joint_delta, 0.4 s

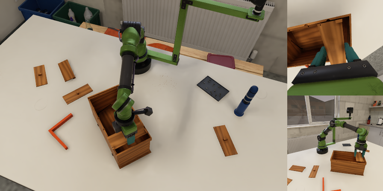R joints -19 42 -2 59 -26 94 30, 512 168 171, 0 0 -100, 65 76 0, 59. Camera 871 370 1014, -54 -20 -82, -36 93 1

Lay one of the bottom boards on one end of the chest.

R499503502515509477512495
